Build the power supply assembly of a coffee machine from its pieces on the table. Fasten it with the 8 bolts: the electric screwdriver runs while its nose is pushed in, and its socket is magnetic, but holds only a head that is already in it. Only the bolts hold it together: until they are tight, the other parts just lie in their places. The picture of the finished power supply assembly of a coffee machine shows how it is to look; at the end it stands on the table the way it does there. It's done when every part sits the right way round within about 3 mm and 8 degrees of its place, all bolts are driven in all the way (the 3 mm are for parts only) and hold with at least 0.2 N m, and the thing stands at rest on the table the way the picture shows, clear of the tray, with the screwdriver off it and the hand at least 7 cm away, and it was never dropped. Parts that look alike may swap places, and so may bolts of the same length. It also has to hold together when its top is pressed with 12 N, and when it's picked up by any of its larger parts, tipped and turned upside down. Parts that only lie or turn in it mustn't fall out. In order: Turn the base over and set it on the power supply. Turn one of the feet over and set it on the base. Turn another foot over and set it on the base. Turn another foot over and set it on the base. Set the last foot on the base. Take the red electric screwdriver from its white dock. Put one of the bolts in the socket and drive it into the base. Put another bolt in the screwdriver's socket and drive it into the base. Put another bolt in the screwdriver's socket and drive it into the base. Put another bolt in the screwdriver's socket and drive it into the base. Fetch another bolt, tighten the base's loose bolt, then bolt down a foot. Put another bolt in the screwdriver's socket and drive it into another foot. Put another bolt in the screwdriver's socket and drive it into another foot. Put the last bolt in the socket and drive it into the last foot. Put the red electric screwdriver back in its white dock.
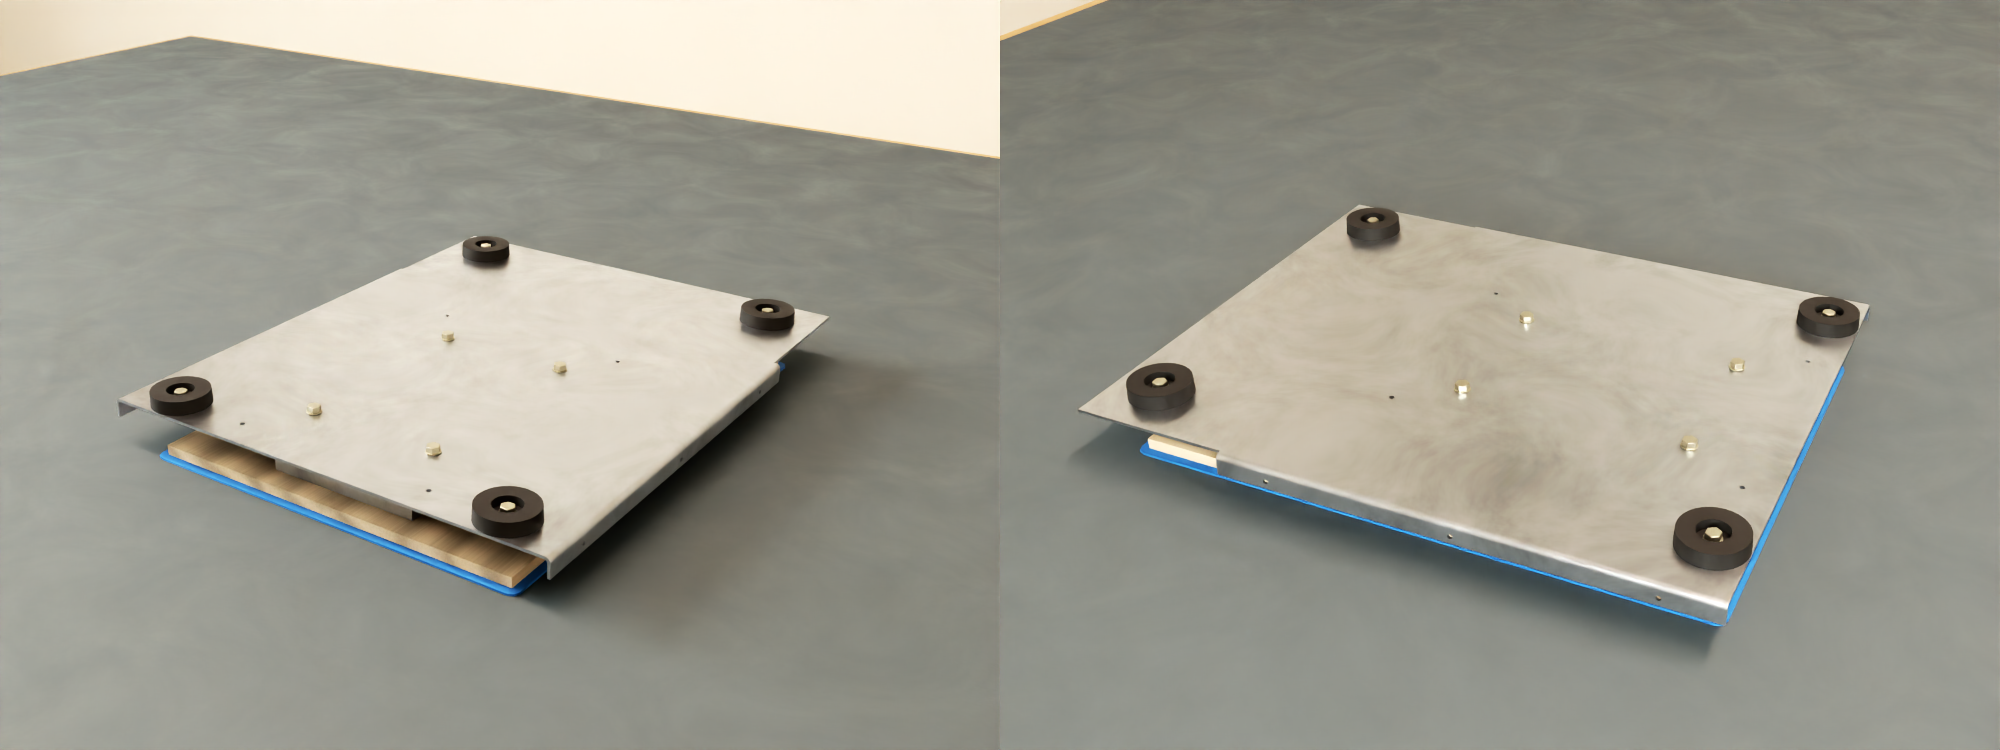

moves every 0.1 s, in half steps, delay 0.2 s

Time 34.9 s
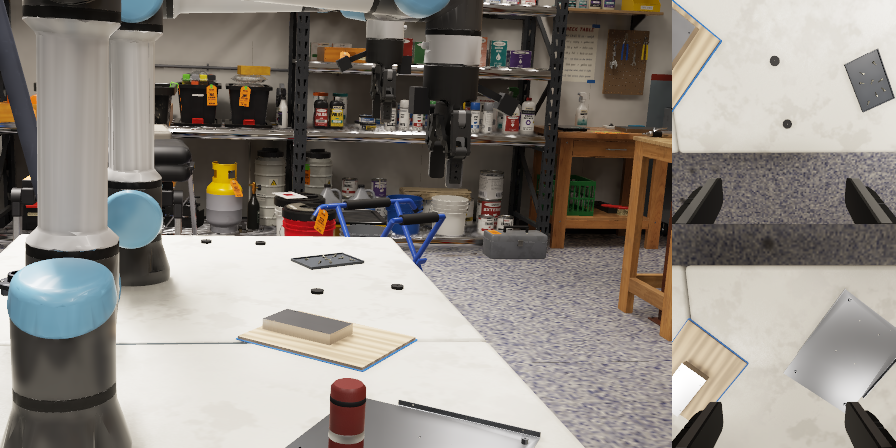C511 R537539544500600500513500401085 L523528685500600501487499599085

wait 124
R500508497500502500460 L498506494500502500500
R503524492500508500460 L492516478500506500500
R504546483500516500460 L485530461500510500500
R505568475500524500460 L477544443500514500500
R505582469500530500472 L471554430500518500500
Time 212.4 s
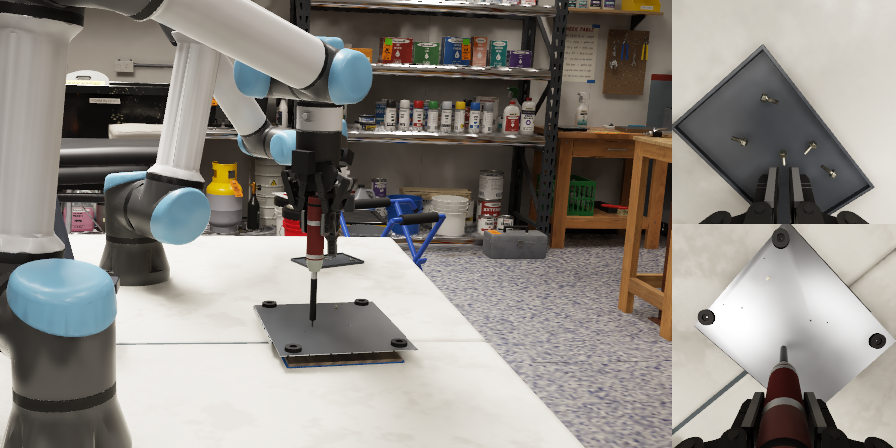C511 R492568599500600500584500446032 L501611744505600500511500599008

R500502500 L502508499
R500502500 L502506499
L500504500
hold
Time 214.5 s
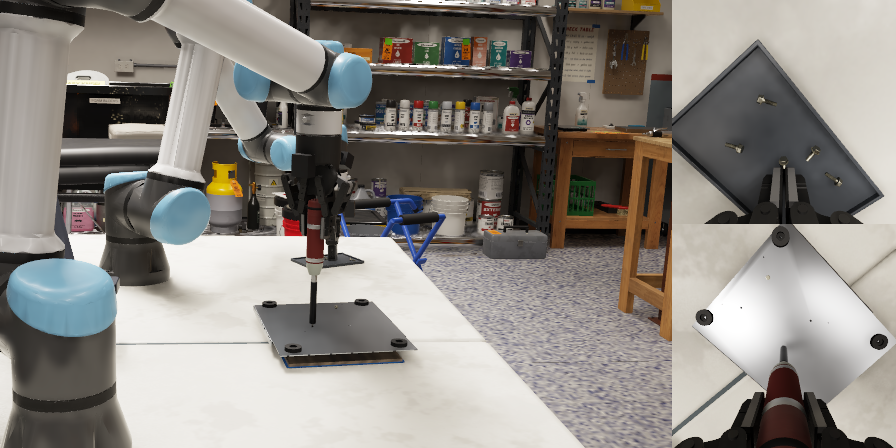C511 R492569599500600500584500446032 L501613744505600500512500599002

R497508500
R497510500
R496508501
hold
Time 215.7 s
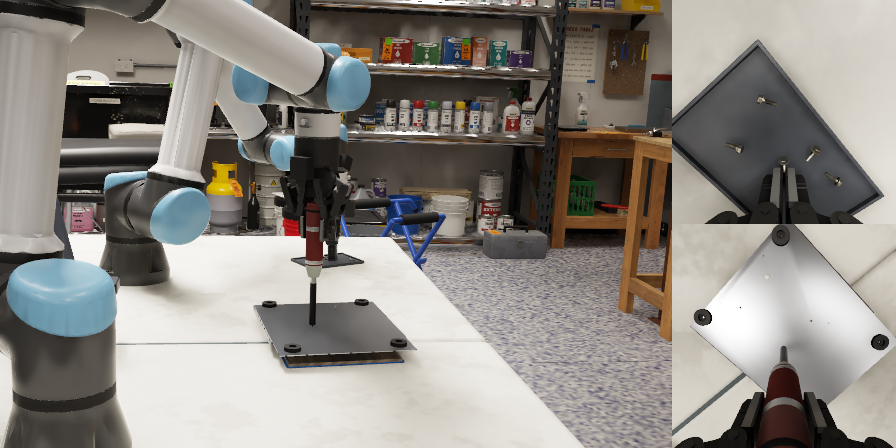C511 R492570599501600500584499446032 L501613744505600500512500599002

hold
hold
hold
hold
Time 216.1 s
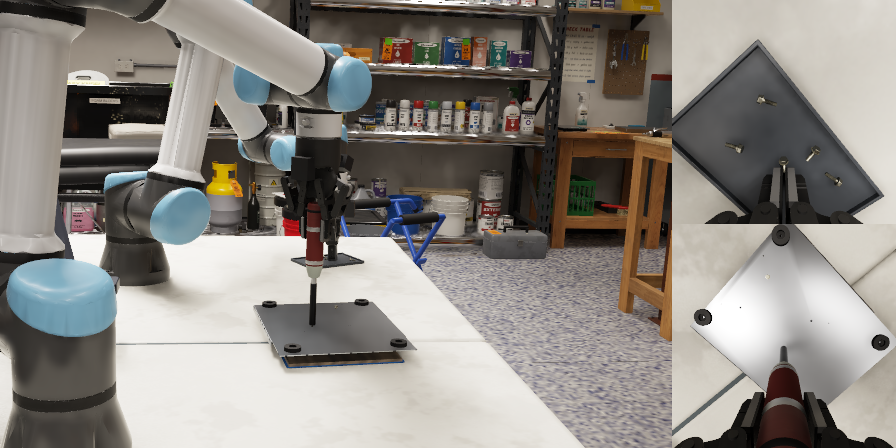C511 R492570599500600500584500446032 L501613744505600500512500599002

hold
hold
hold
hold
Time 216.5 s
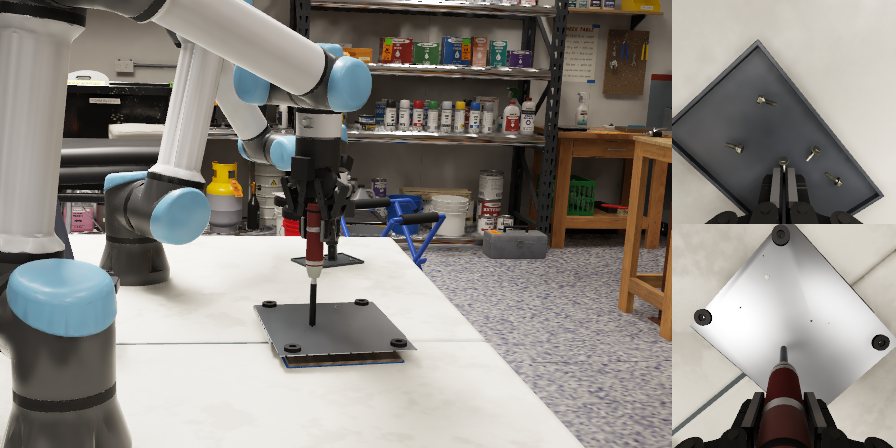C511 R492570599500600500584500446032 L501613744505600500512500599002

hold
hold
L500496500
R500508500 L500484500
R500510500 L499470498
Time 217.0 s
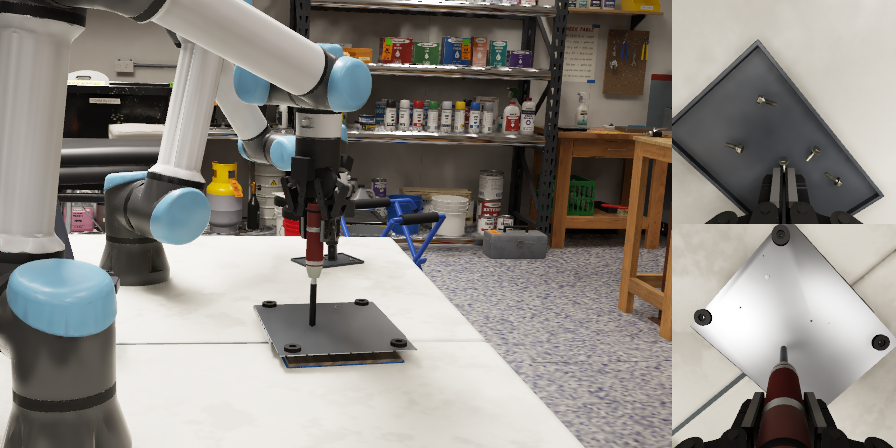C511 R492570599500600500584500446032 L501613744505600500512500599002

R500510500 L500452494498498501500
L500444479494492508500
L497456442486480523500
L496476409479470537500
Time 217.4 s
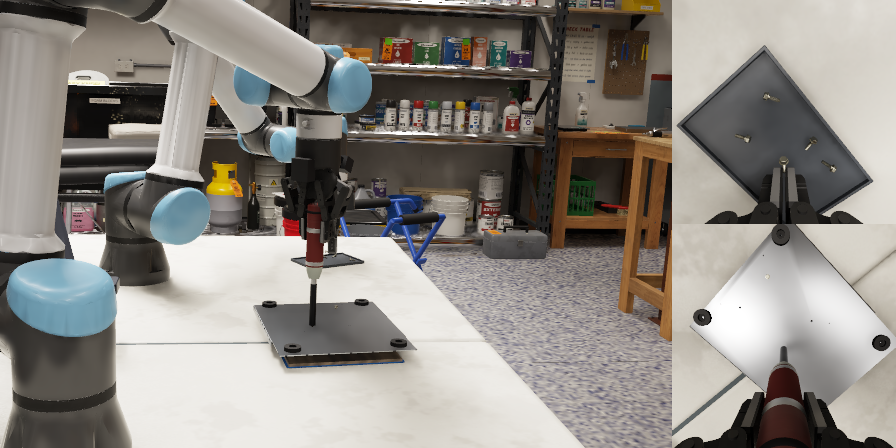C511 R492571599500600500584500446032 L501607743505600499511500599002

L494488397476466542500
L494492395473466542500
R500508500 L495490396473466539500
L497492395471464540500
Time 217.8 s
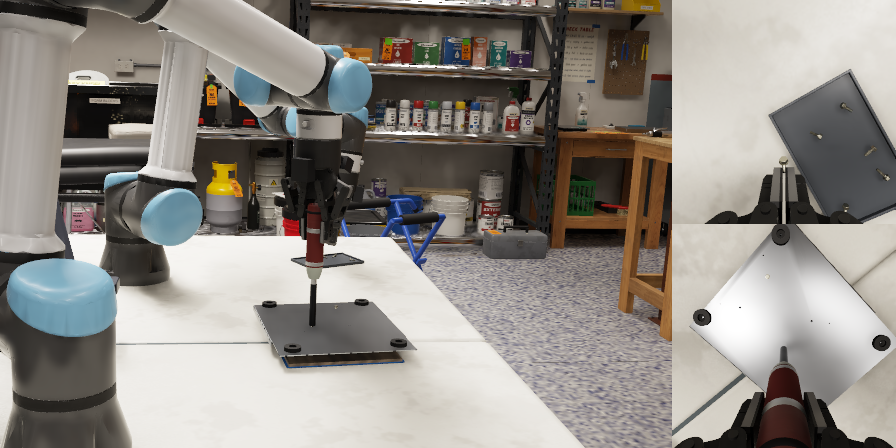C511 R492571599500600500584500446032 L500601727484598486490513599002

L497492395473464542500
L497492392473464542500
R499508498 L497490395471464540500
L497490395471462540500
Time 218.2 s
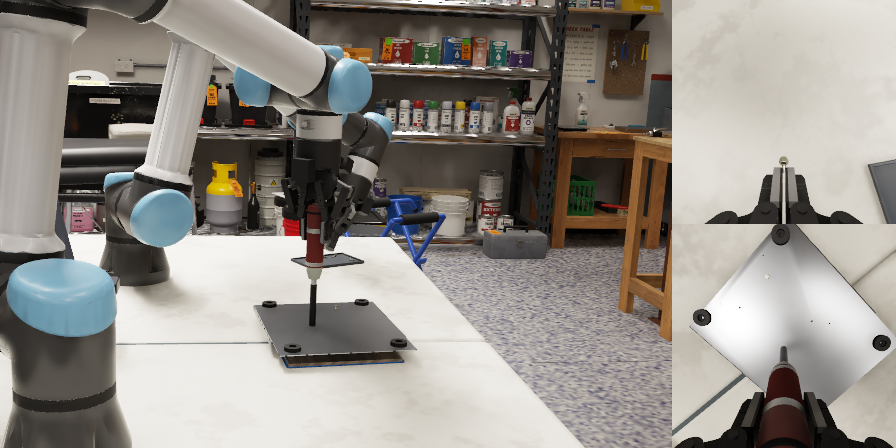C511 R492571599500600500584500446032 L499599704464585462460522589002

R500508500 L498490393473462542500
L498490393473462542500
L499490395471462540500
L500490399473464539500
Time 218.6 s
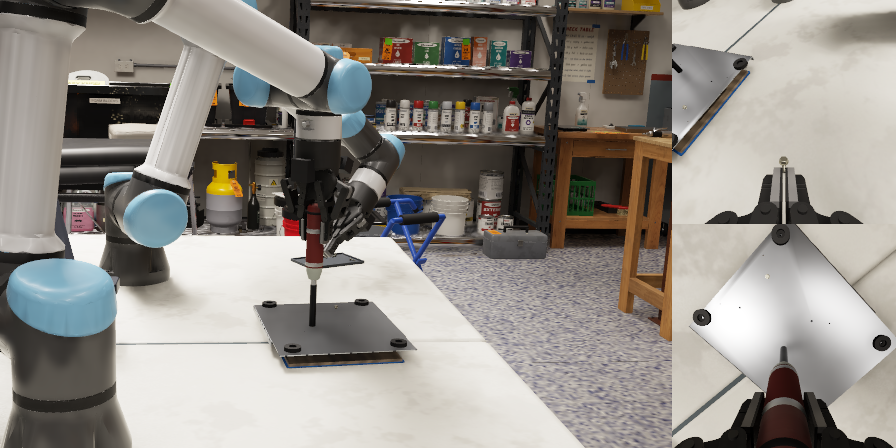C511 R492571599500600500584500446032 L498596681455564438432521570002

L500490405476466536500
R499508498 L499492416478468532500
L501494436482474526500
R500508500 L500496457489484518500
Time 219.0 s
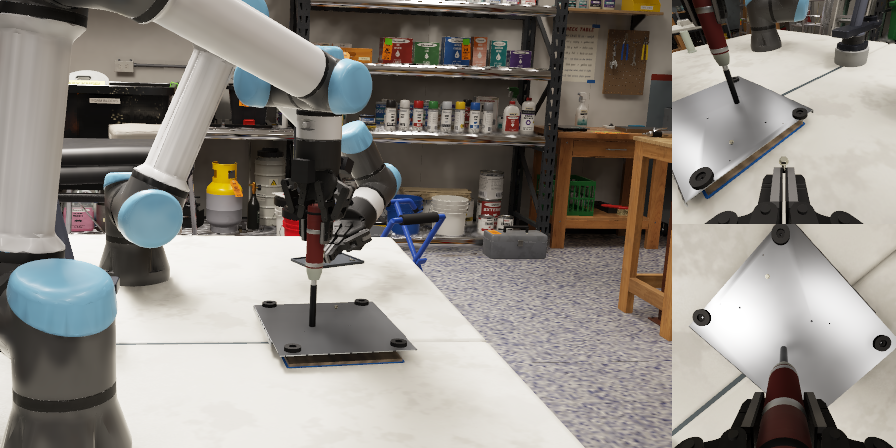C511 R492571599500600500584500446032 L498594659459539417412509547002

L500498479494492508500
hold
hold
hold
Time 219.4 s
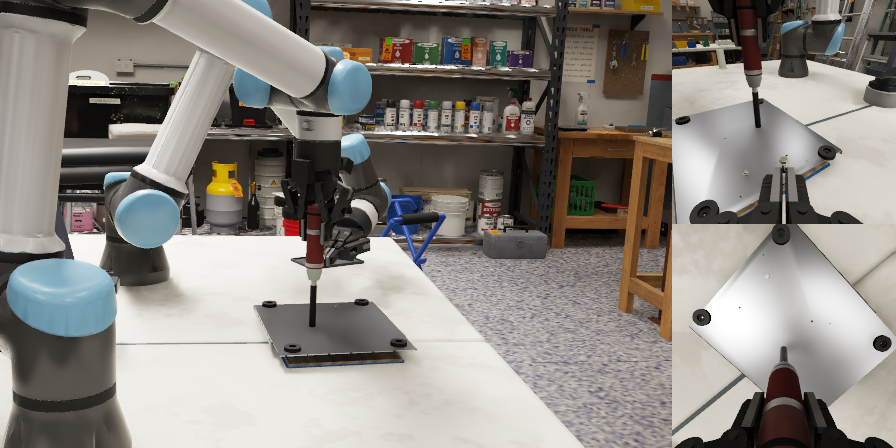C511 R492571599500600500585500447032 L498593649466526410407500536002

R500508500
hold
hold
hold
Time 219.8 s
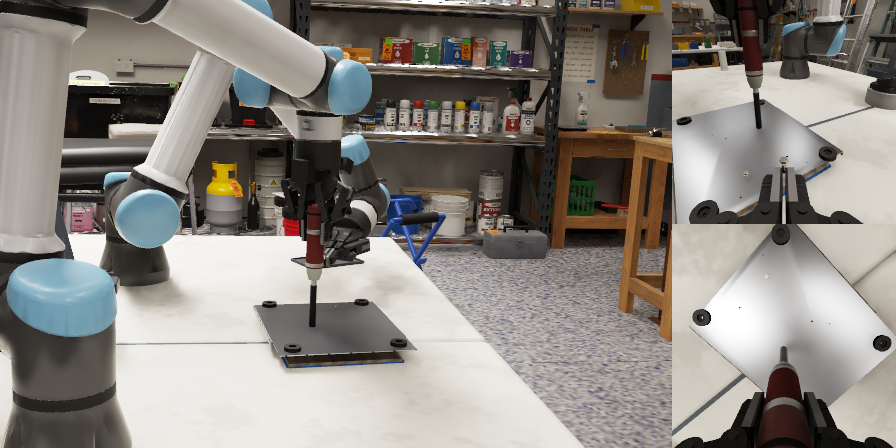C511 R492571599500600500584500446032 L498593649466526409406500535002

hold
hold
hold
hold
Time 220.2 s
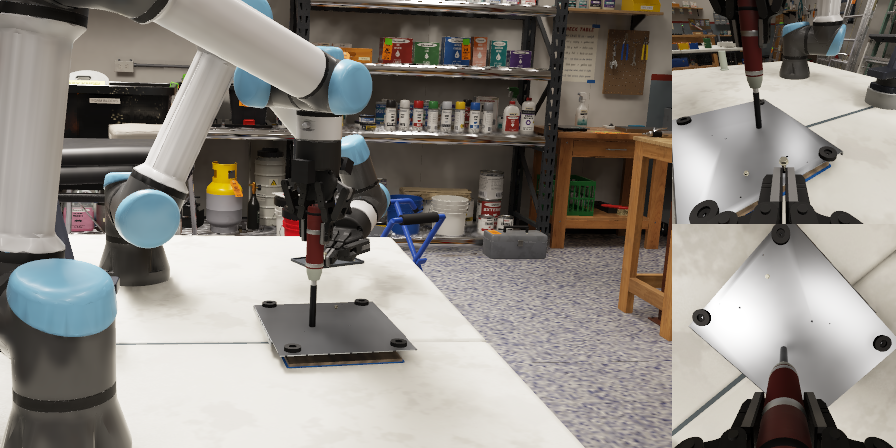C511 R492571599500600500584500446032 L498593649466526409406500535002

hold
hold
hold
hold
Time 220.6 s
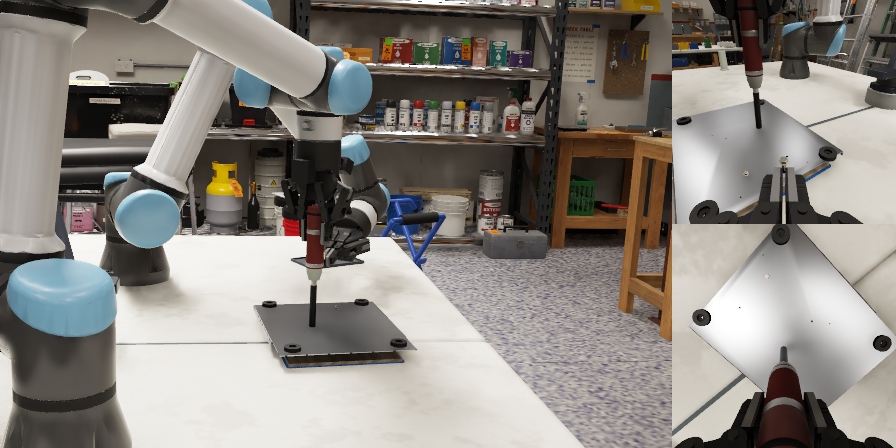C511 R492571599500600500584500446032 L498593649466526409406500535002

hold
hold
hold
hold
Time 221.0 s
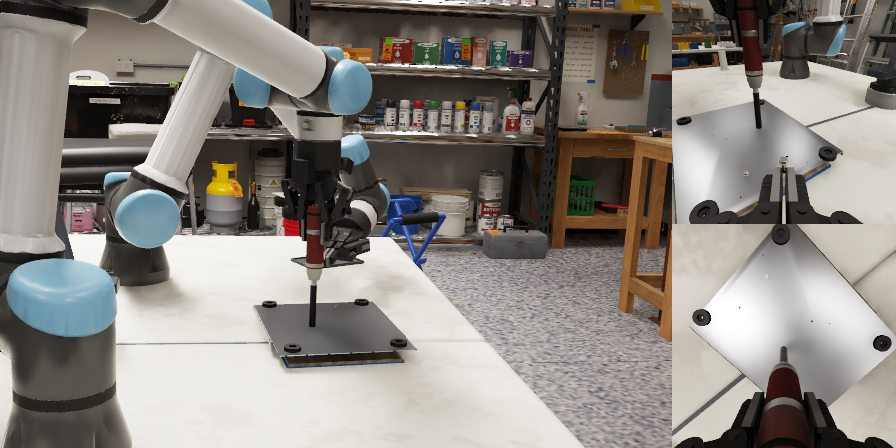C511 R492571599500600500584500446032 L498593649466526409406500535002

hold
hold
hold
hold
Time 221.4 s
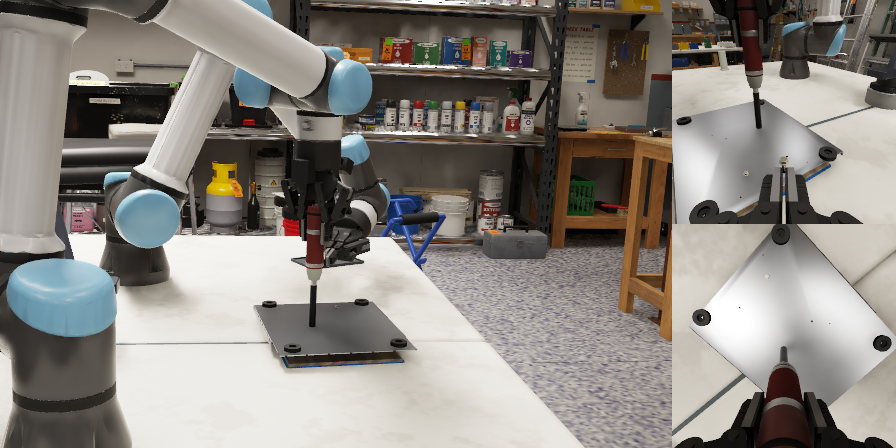C511 R492571599500600500584500446032 L498593649466526409406500535002

hold
hold
hold
hold
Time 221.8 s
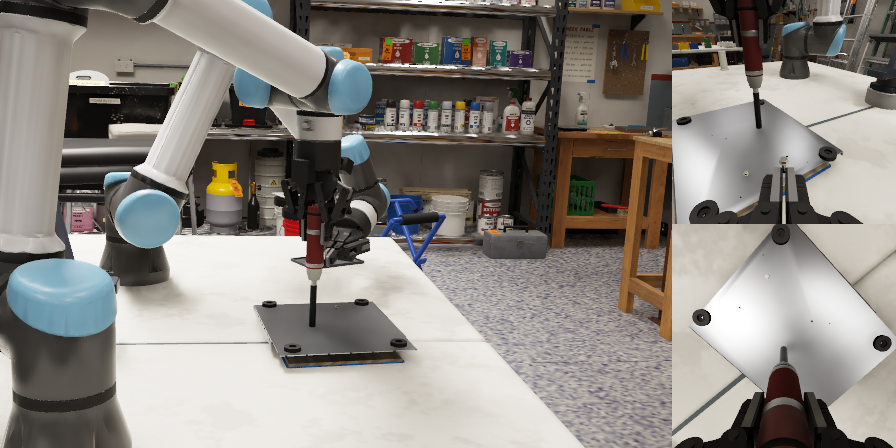C511 R492571599500600500584500446032 L498593649466526409406500535002

hold
hold
hold
hold
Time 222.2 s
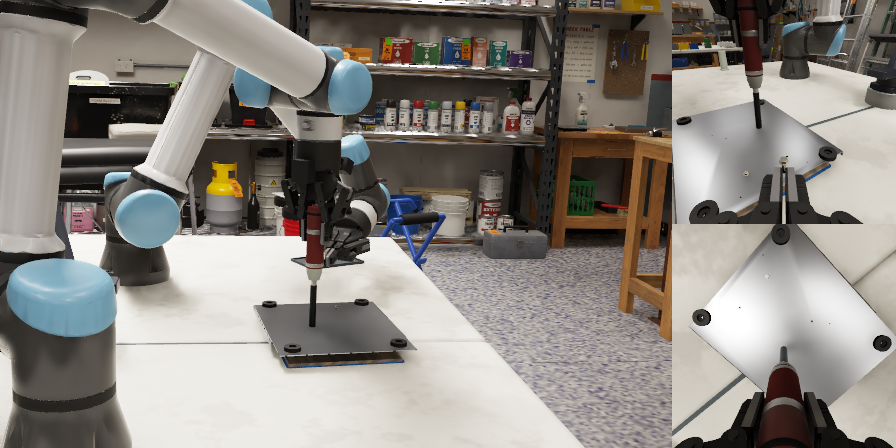C511 R492571599500600500584500446032 L498593649466526409406500535002

hold
hold
hold
hold
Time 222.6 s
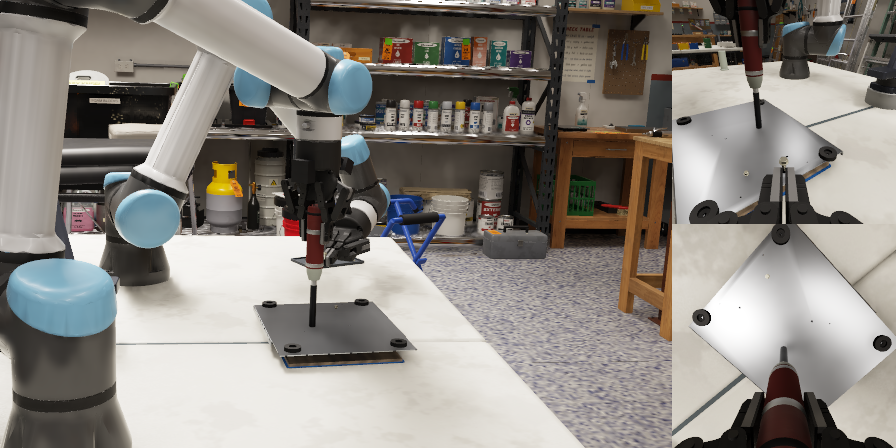C511 R492571599500600500584500446032 L498593649466526409406500535002

hold
hold
hold
hold
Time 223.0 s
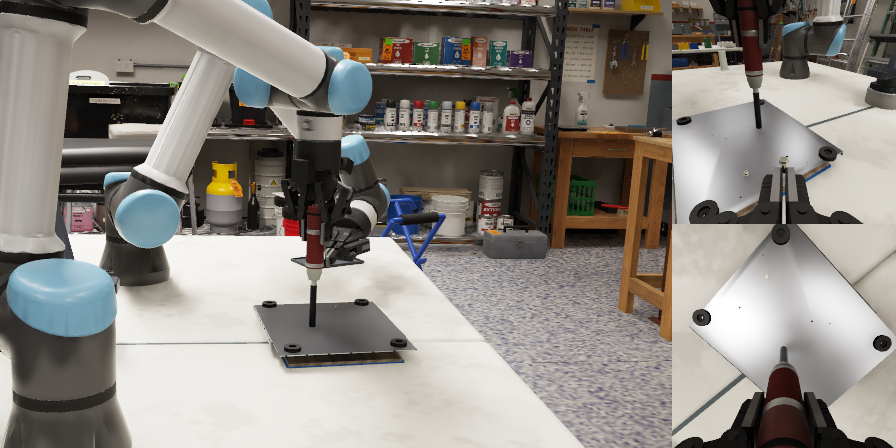C511 R492571599500600500584500446032 L498593649466526409406500535002

hold
hold
hold
hold
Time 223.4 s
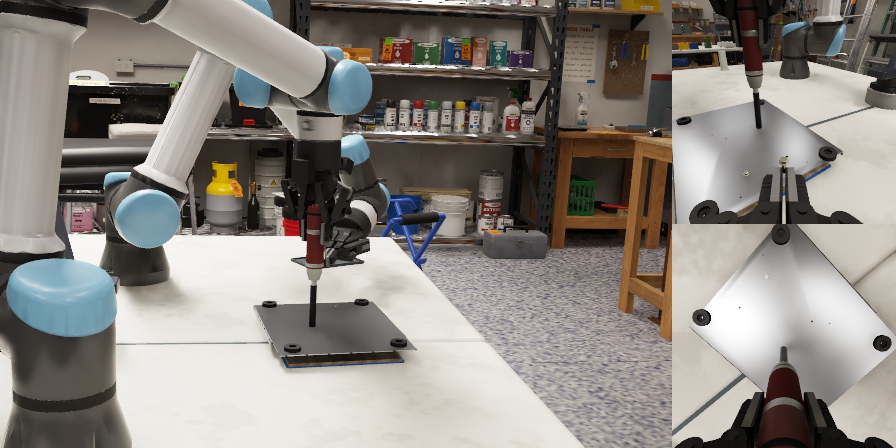C511 R492571599500600500584500446032 L498593649466526409406500535002

hold
hold
hold
hold
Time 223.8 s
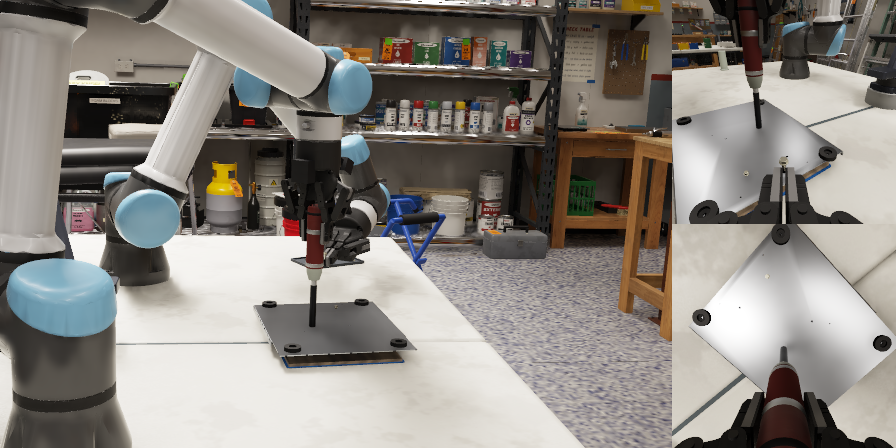C511 R492571599500600500584500446032 L498593649466526409406500535002

hold
hold
hold
hold
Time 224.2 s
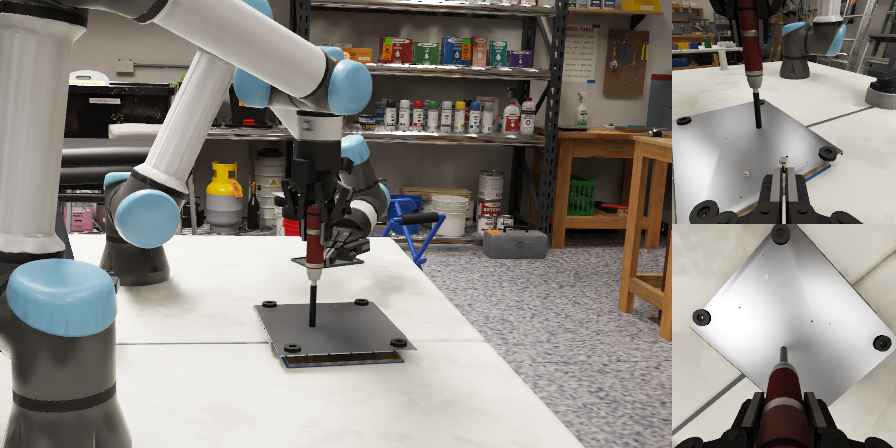C511 R492571599500600500584500446032 L498593649466526409406500535002

hold
hold
hold
hold
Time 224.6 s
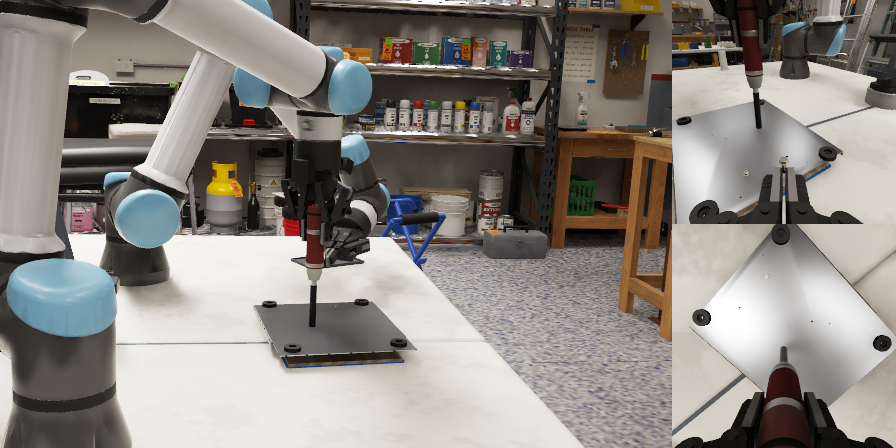C511 R492571599500600500584500446032 L498593649466526409406500535002

hold
hold
hold
hold
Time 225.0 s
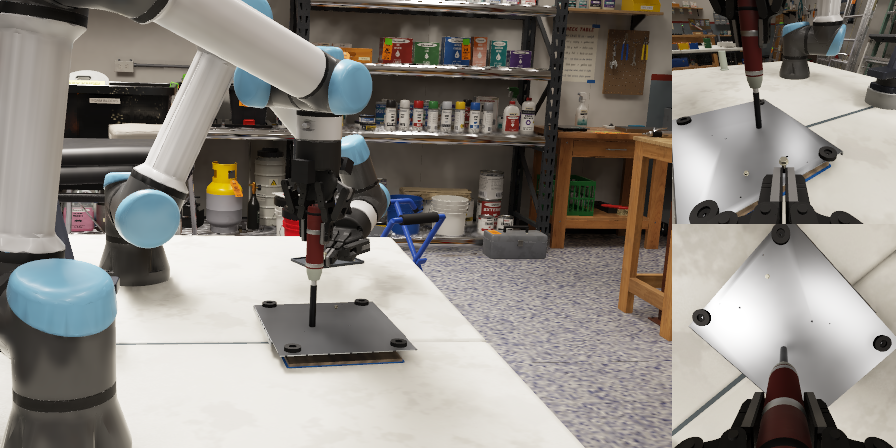C511 R492571599500600500584500446032 L498593649466526409406500535002

hold
hold
hold
hold
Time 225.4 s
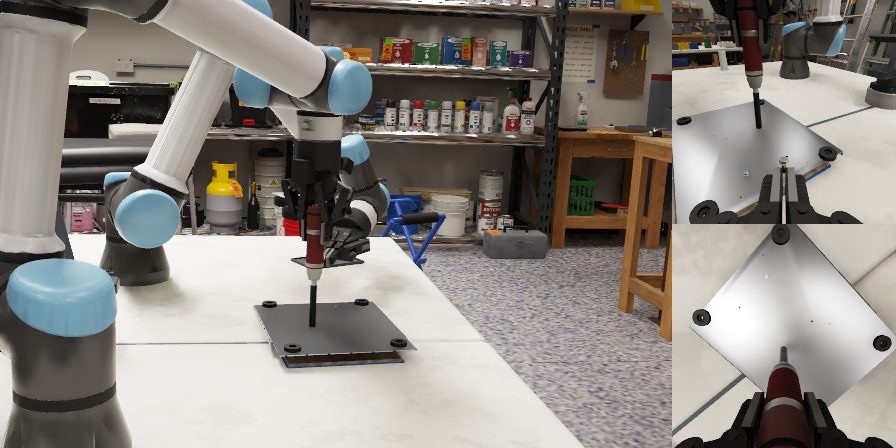C511 R492571599500600500584500446032 L498593649466526409406500535002

hold
hold
hold
hold
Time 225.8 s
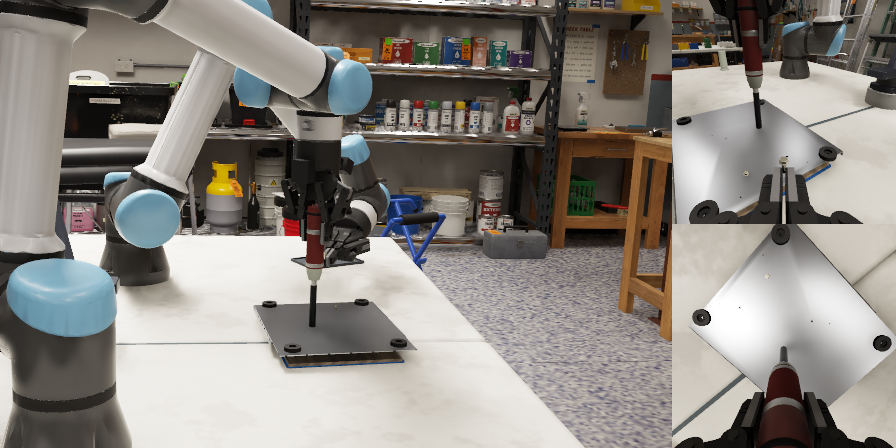C511 R492571599500600500584500446032 L498593649466526409406500535002

hold
hold
hold
hold
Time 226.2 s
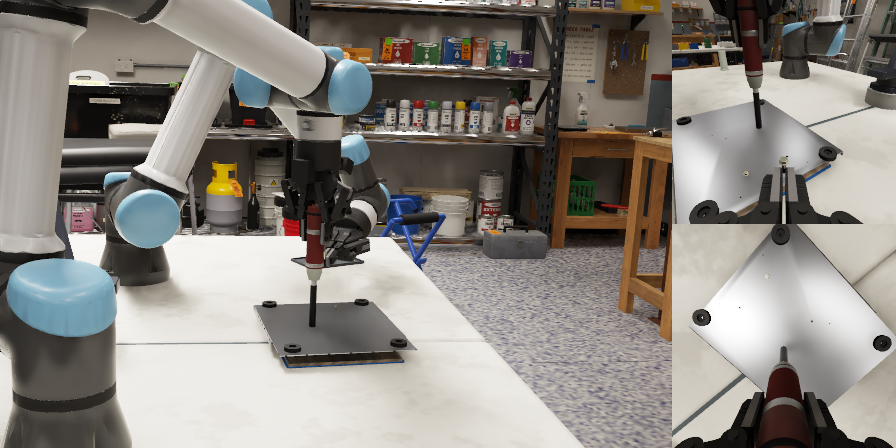C511 R492571599500600500584500446032 L498593649466526409406500535002

hold
hold
hold
hold
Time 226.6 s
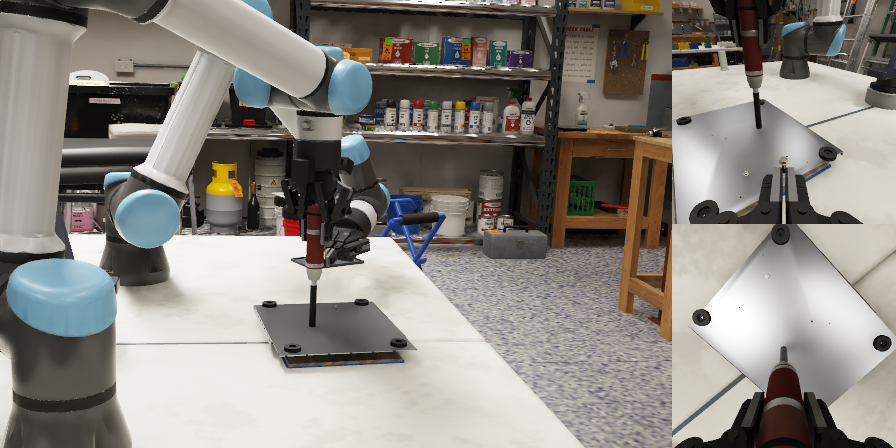C511 R492571599500600500584500446032 L498593649466526409406500535002

hold
hold
hold
hold
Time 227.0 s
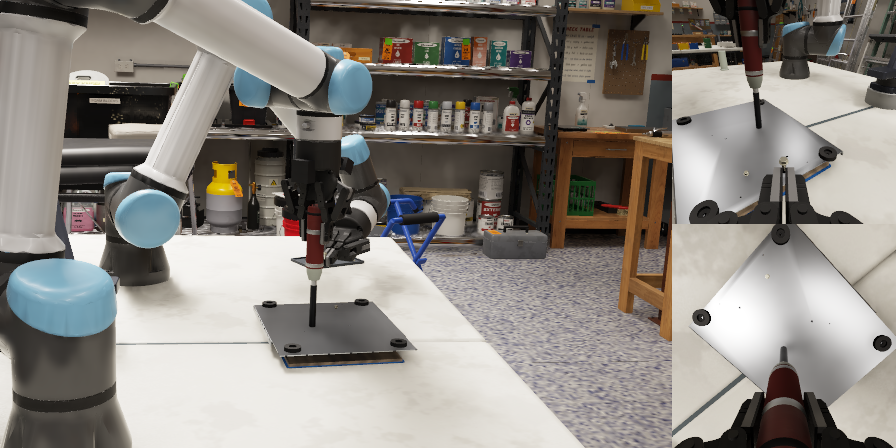C511 R492571599500600500584500446032 L498593649466526409406500535002

hold
hold
hold
hold
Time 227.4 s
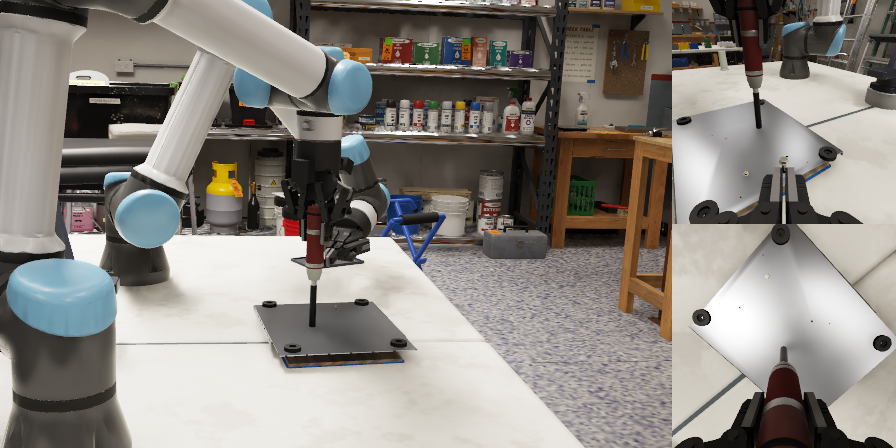C511 R492571599500600500584500446032 L498593649466526409406500535002

hold
hold
hold
hold
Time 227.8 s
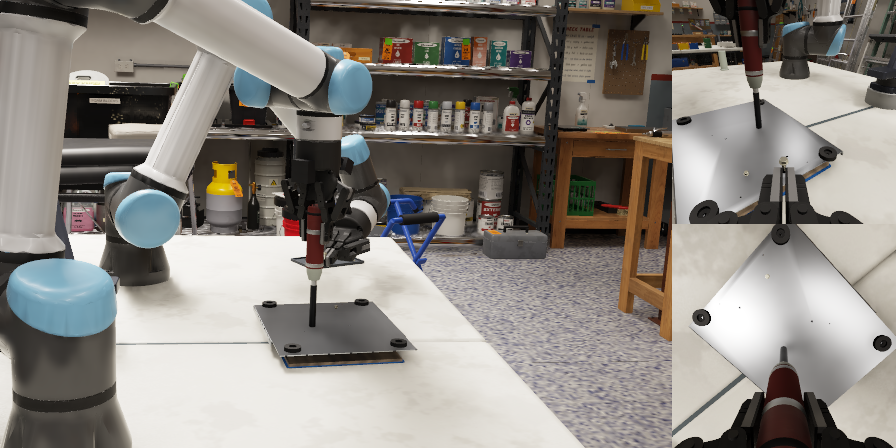C511 R492571599500600500584500446032 L498593649466526409406500535002

hold
hold
hold
hold
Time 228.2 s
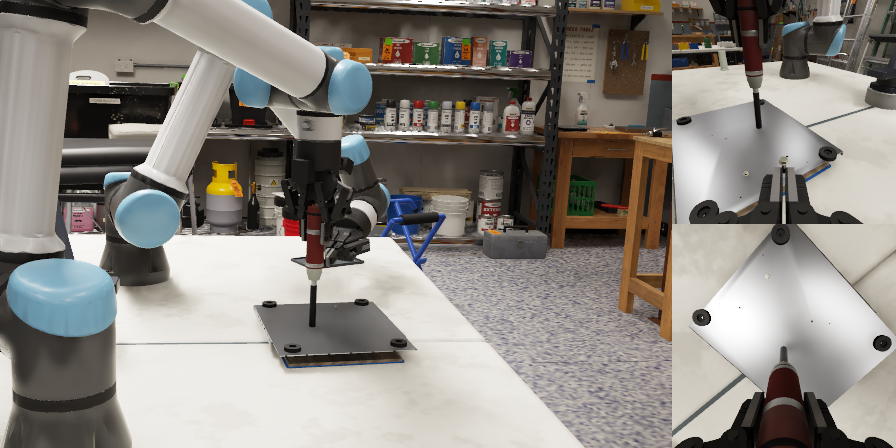C511 R492571599500600500584500446032 L498593649466526409406500535002

hold
hold
hold
hold
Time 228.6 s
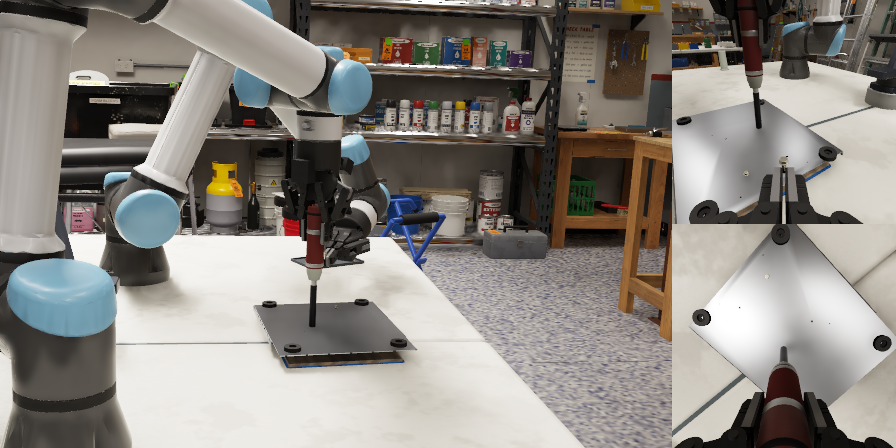C511 R492571599500600500584500446032 L498593649466526409406500535002

hold
hold
hold
R500498500
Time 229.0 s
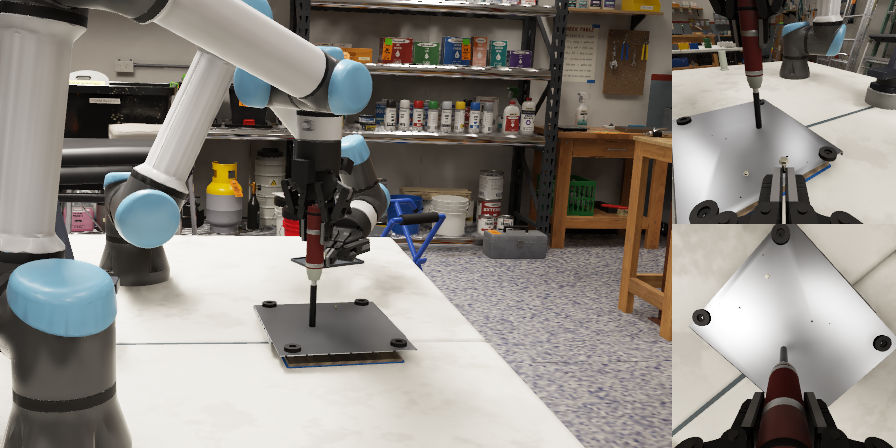C511 R492571599500600500584500446032 L498593649466526409406500535002

R500488500
R500476500
R500460503
R504448523500496500500
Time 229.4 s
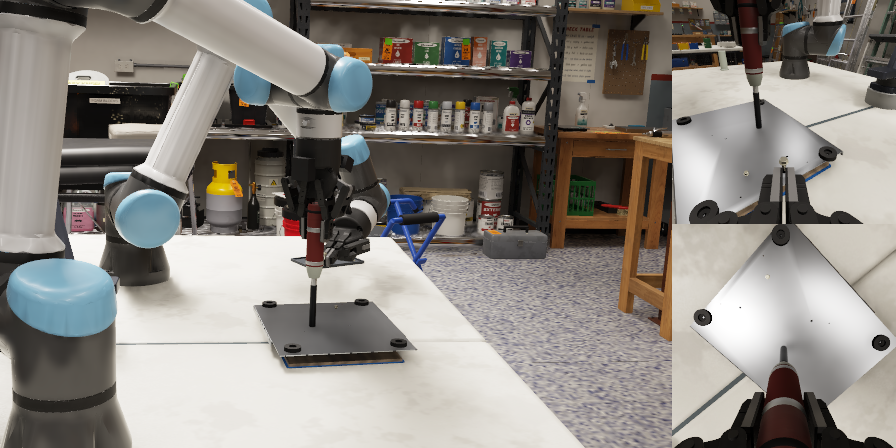C511 R492570599500600500584500446032 L498593649466526409406500535002

R508448549500490500500
R512452572498486501500
R513456586500484500500 L500500500
R514460593500484500500
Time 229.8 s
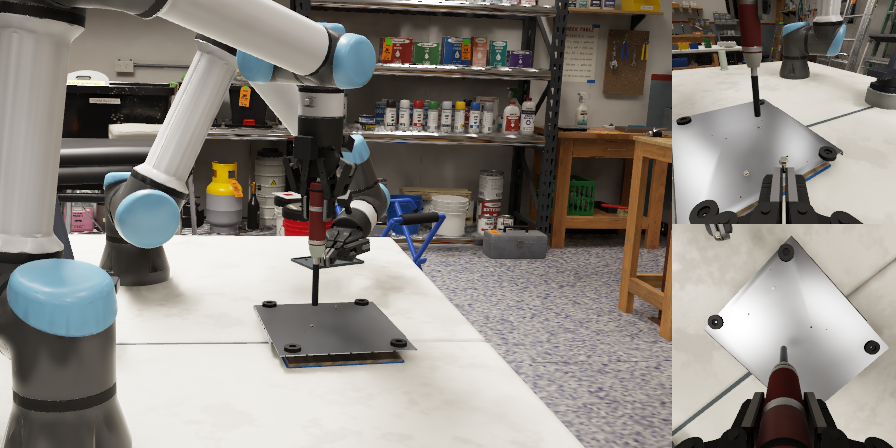C511 R493561604500600500586500449032 L498593649466526410406500535002

R514458596501482502500
R513460595501482502500
R513460592503484500500
R513464586502484499500
